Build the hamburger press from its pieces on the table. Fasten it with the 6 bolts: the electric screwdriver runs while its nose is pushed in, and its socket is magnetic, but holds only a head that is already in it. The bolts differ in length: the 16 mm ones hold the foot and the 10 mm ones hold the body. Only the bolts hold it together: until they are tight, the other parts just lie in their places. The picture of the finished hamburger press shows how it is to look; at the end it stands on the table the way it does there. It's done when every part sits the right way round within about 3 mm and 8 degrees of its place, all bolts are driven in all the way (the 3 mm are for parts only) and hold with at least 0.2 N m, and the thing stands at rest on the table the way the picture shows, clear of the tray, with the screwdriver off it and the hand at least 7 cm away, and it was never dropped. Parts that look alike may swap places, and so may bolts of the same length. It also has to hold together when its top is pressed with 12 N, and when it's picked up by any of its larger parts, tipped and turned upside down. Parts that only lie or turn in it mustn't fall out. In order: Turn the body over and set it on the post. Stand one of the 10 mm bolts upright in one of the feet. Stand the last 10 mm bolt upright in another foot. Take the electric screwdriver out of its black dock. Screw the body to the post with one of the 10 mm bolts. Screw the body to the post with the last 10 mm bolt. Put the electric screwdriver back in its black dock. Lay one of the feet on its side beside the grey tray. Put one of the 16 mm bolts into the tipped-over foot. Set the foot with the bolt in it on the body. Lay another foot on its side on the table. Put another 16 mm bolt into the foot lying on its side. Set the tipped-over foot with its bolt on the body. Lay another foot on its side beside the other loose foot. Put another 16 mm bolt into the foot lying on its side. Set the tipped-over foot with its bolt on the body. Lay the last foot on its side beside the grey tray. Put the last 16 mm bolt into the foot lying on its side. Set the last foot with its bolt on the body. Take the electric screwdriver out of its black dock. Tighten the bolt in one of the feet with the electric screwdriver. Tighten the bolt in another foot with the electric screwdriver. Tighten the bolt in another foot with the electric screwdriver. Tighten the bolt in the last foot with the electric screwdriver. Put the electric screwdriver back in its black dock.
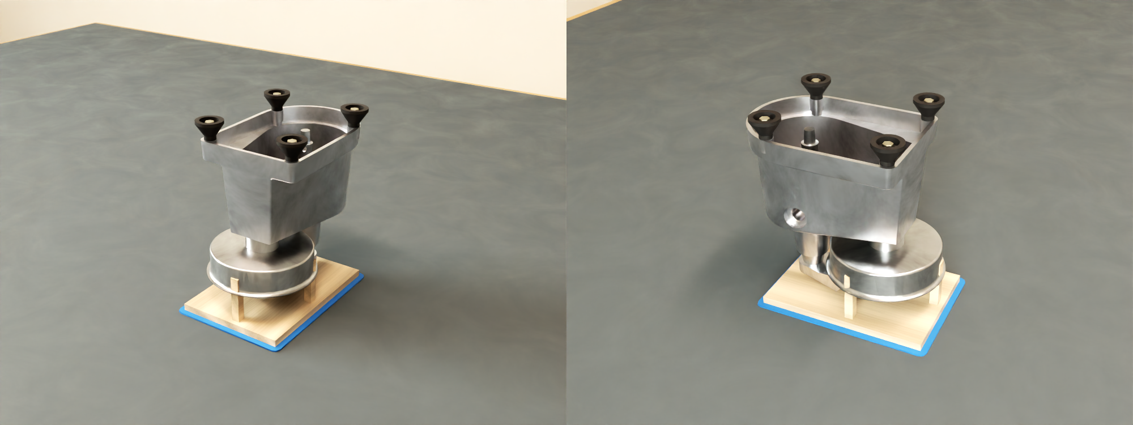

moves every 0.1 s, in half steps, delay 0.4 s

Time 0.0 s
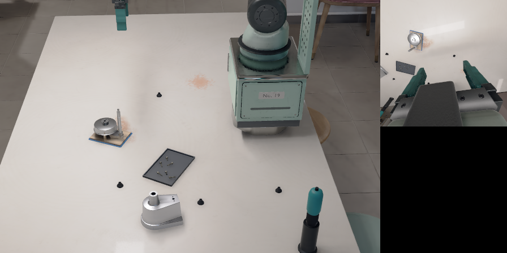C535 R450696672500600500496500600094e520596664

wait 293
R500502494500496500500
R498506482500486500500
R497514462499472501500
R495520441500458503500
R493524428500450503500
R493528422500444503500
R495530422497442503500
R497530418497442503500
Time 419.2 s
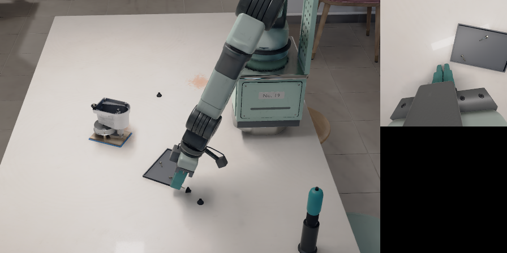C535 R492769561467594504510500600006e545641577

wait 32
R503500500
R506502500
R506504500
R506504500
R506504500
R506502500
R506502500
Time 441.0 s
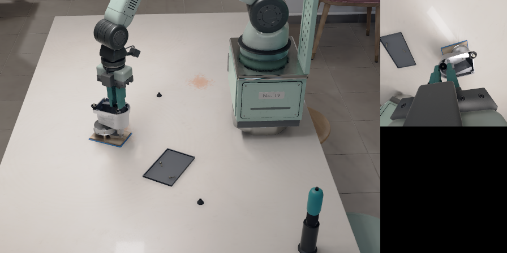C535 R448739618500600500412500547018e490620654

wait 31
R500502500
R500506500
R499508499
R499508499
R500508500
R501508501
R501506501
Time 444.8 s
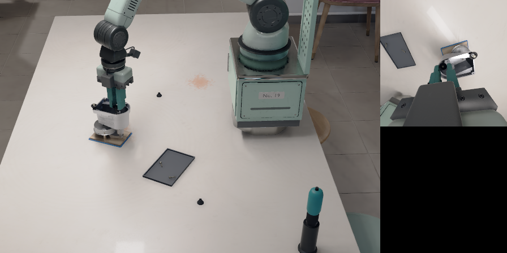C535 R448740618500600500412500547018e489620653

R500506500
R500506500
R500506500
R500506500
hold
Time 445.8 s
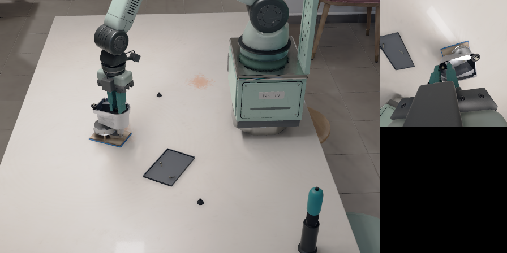C535 R448743618500600500412500547018e488622653

hold
hold
hold
hold
hold
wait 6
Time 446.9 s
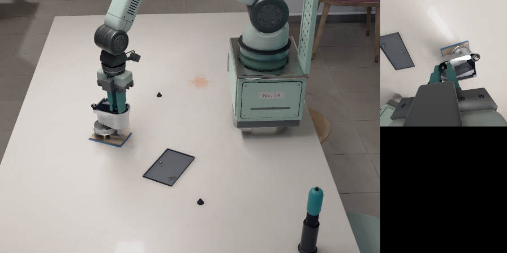C535 R448743618500600500412500547018e488622653

hold
hold
hold
hold
hold
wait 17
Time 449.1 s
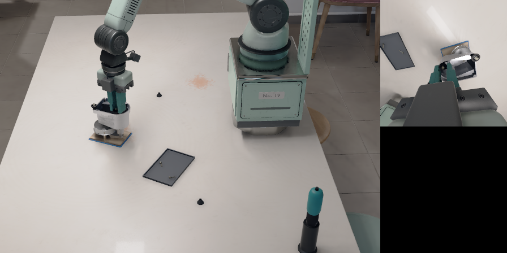C535 R448743618500600500412500547018e488622653

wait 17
R500498500
hold
R501500501
hold
hold
hold
R499500499
hold
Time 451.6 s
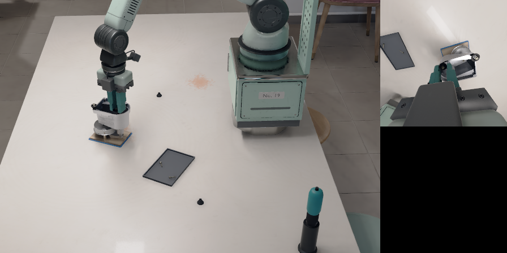C535 R448742618500600500412500547018e488622653

R499502499
R499504499
R500500500
hold
hold
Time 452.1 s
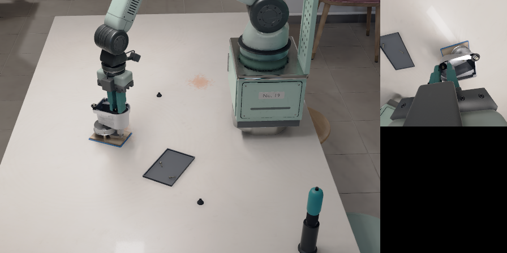C535 R448743618500600500412500547018e488622653

hold
hold
hold
hold
hold
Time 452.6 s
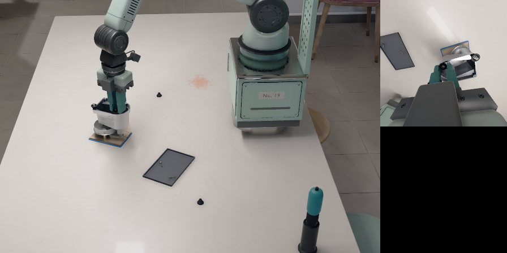C535 R448743618500600500412500547018e488622653

hold
hold
hold
hold
hold
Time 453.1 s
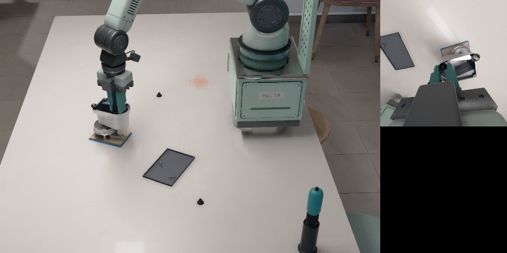C535 R448743618500600500412500547018e488622653

hold
hold
hold
hold
hold
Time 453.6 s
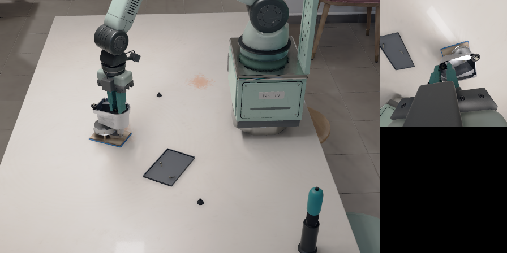C535 R448743618500600500412500547018e488622653

hold
hold
hold
hold
hold
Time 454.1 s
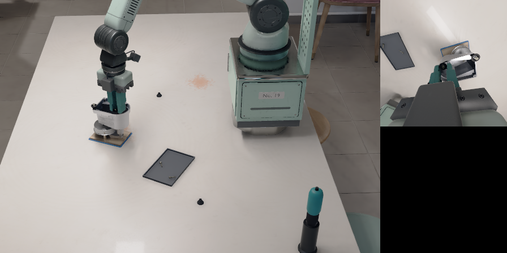C535 R448743618500600500412500547018e488622653

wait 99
R500500500500500500515
R500500500500498500514
hold
R500500500500500500500
hold
R500490500
R500474503
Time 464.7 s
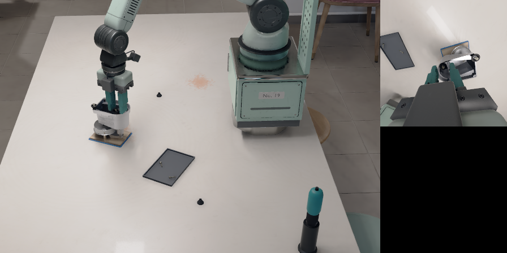C535 R448743618500600500411500546033e488622653

R505464521508496500500
R510464548520490496505
R519480574532484494500
R525502597541480491500
R531520611546478491500
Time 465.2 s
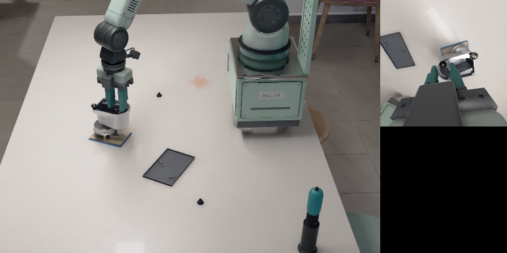C535 R448739619500600500412500547032e489621653

R533530615548478492505
R534534608548478492497
R537538605548478492500
R538538603548478492500
R539538602548476492500e474552449
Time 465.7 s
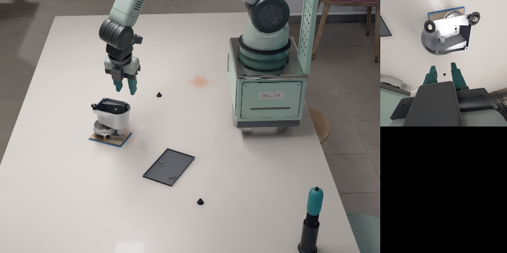C535 R454738641503595532405493531037e493617650

R541538597548476492500
R542542596548478492500
R542548590545478493500
R541554582545480493500
R537558566538482494500
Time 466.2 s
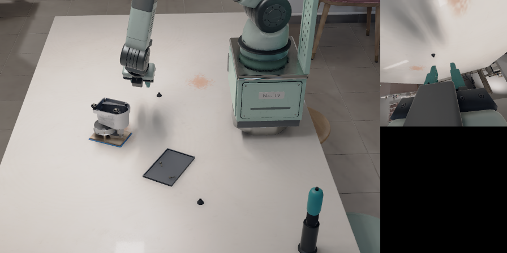C535 R463748668499574568401492507034e488625638

R526558548528486496500
R515548528515492498500
R508538512
R501522501
hold
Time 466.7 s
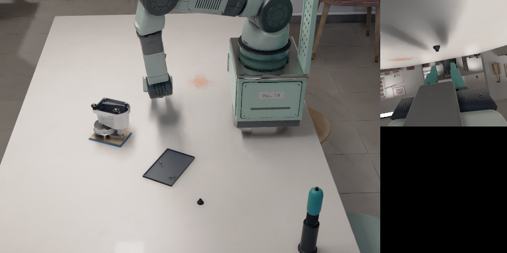C535 R473761688489545589401499488034e480651623

R500502500
hold
hold
hold
hold
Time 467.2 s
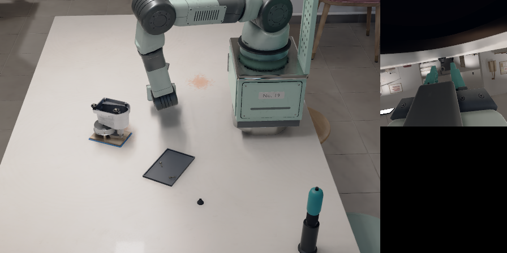C535 R474767691487541590401500486034e478664620

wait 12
R500502500
R500504497
R500508497
R499510499
R500510500
R500508500
R500508500
R499506499
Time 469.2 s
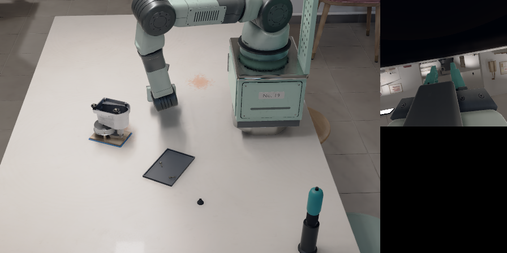C535 R474768691487541590401500486034e478665620

R499506499
R500504500
R500504500
R500504500
R500504500
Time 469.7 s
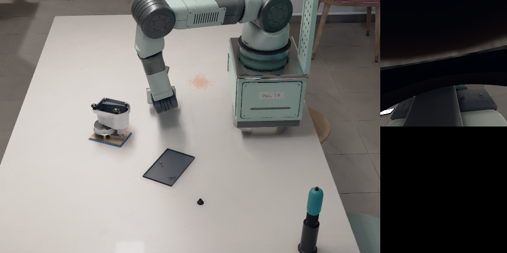C535 R474770690487541590401500486034e477667620

R500500500
hold
hold
hold
hold
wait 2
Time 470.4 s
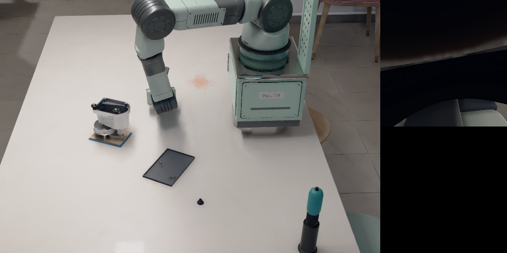C535 R474771690487541590401500486034e477668620

R500500500500500500496
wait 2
R500500500500500500506
R500500500500500500506
R500500500500500500506
R500500500500500500506
R500500500500500500506
R500500500500500500506
R500500500500500500506
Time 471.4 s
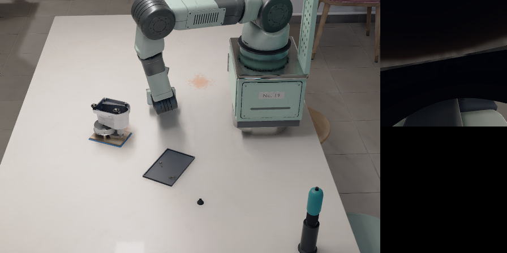C535 R474771690487541590401500486026e477667620

R500500500500500500506
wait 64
R500488497
R500474492499502501500
R496460475492510506500
R492452452486518512500
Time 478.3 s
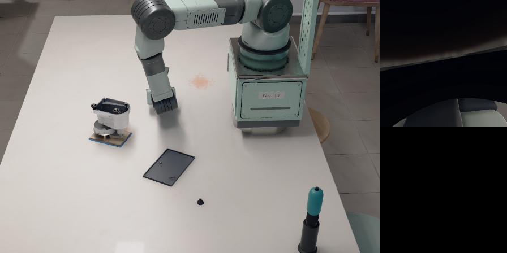C535 R474771690487541590401500486018e477667620

R489452430481526518500
R488458413477532522500
R490466404474534525500
R493472398473536524500
R496482395473534524500
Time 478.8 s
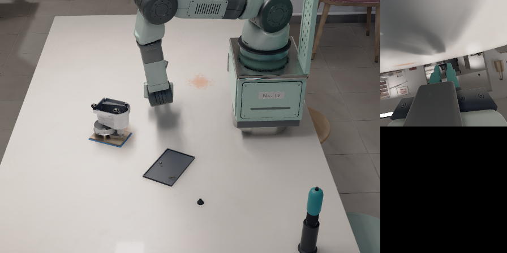C535 R473762683492546588400493495018e479657621

R500492394473534524500
R504500389474534525500
R505504388474536525500
R511506388471536525500
R514506388471534525500e515482492
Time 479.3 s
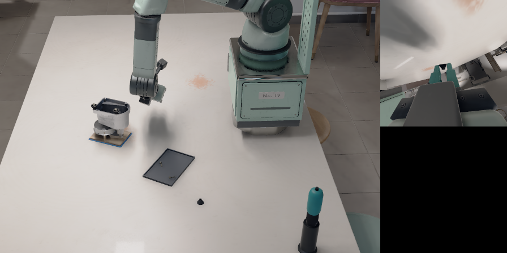C535 R471755658505565576407475527018e485639624

R517504388473534524500
R520504390474534522500
R525504390473534524500
R530504391473532524500
R533504394474532522500
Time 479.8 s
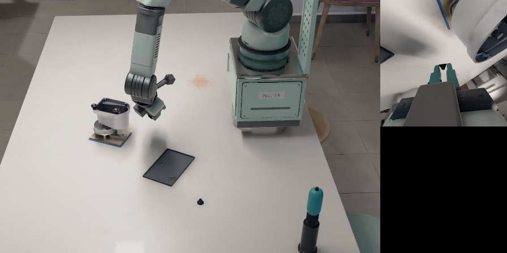C535 R474756629508582556427466560018e490633621

R535504394475532524500
R538508397475532524500
R541514402474532522500
R544520405474530522500
R547524408475530524500
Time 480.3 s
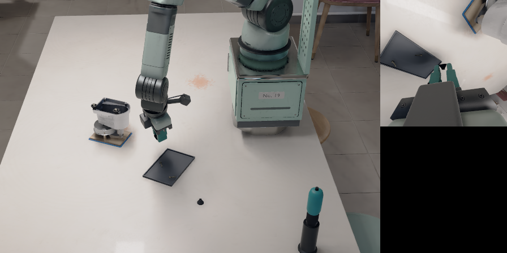C535 R481757601503594534456471585018e497629614

R552526409477530522500
R554528411475530521500
R548532424478526521500
R540534439481522518500
R525536461488514510500
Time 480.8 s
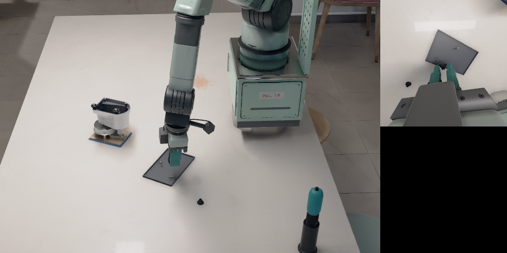C535 R492761576490599514487485598018e512629599

R509534481
R503526494499502501500
R500514500
R500506500
hold
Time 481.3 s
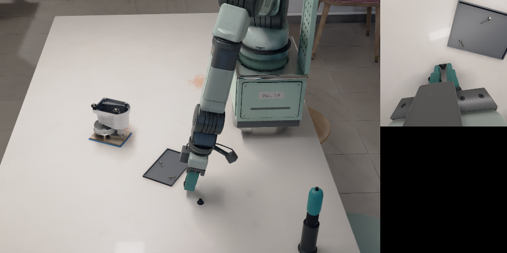C535 R502770561478598502506500600018e534636582

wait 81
R500500500500500500515
R500500500500500500514
hold
hold
R500498500
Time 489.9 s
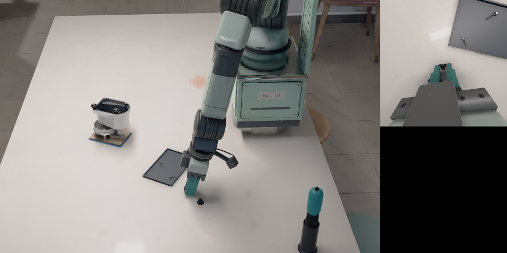C535 R502773561478597502507500600018e535639580

R499486501500498500500
R493472505499496501500
R479454516499486504500
R462444530499476507500
R445458545500464511500
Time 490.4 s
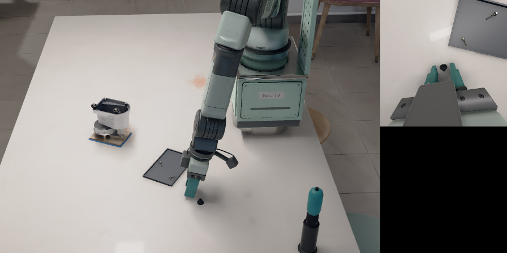C535 R502773561478597502507500600032e535639580

R434482554498456514496
R441512549499460513500
R455532537499470510500e516548465
R474536519500484506496
R490530507500494503500
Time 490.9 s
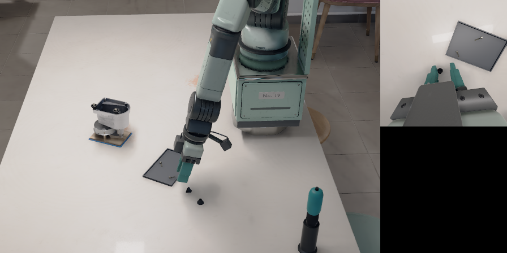C535 R494762566473596497490501600032e535630585

R497514500499498501496
R501506501
R500500500500500500496
hold
hold
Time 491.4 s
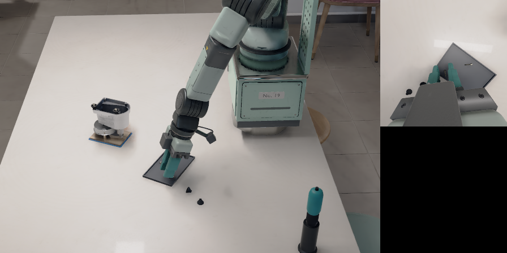C535 R485768574468594489468500595024e537639580

hold
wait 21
R500504500500502500500
R501506499
R501508499
R500508500
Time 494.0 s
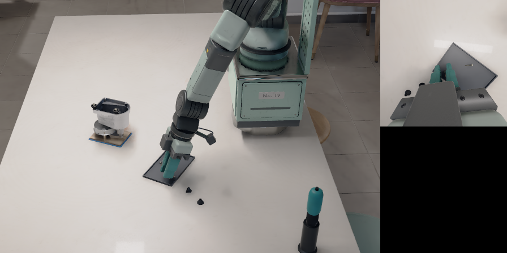C535 R485769574468594489468500595016e538640579

R500508500
R500508500
R500506500
R500504500
R500504500
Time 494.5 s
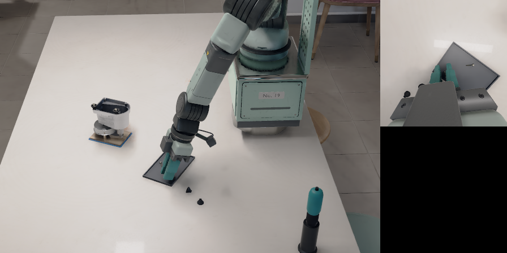C535 R485771574468594489469500595016e538641579

hold
R500504500
R500504500
R500500500
hold
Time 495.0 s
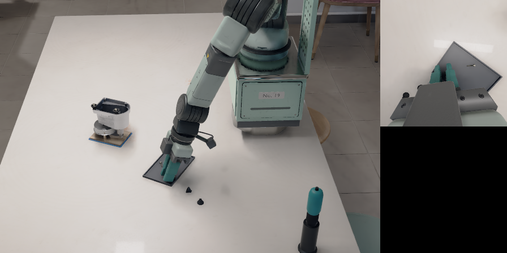C535 R485772574468594489469500595016e538643578

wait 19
R500500500500500500484
hold
hold
hold
hold
hold
hold
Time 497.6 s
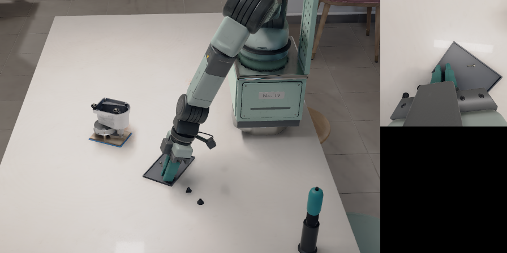C535 R485772574468594489469500595007e538643578

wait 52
R501498501
R500488500500502500500
R500476497500504503500
R502466489500512508500
R506464481499520516500
R509472470497532524500
R511484464497540530500
R514492461497542533500
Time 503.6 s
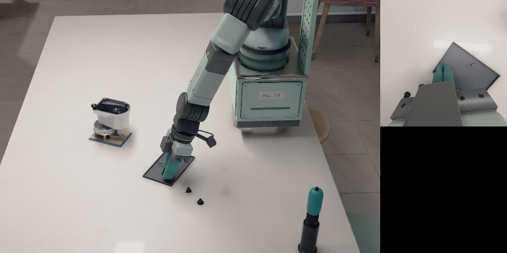C535 R485770574467594490470500595006e538641579

R516496465498538531500
R519506471498530523500
R519516479499520516500
R515522489
R513518495499502504500
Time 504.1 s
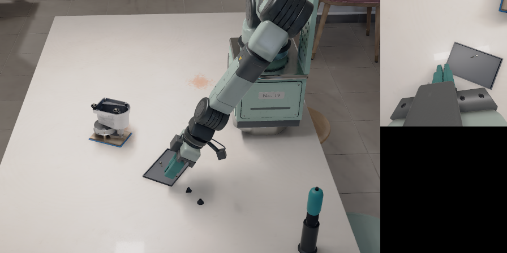C535 R487764567447585500498498600006e563646574

R506510500
hold
hold
hold
hold
